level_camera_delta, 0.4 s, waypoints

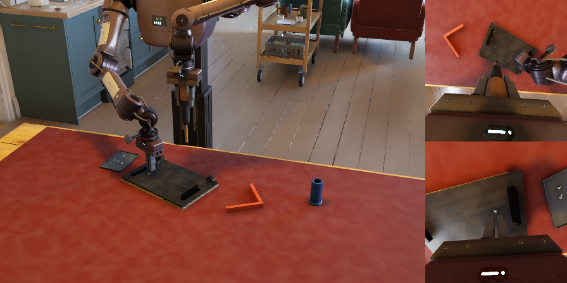R -238 962 1647, 1 100 0, -68 0 74, 6. L -98 681 1602, 0 100 0, -96 0 29, 34. Base. Camera 1007, 0 46 89, 100 1 0

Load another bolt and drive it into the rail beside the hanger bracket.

R500505500500500500502 L500499500499500500466 B500500500
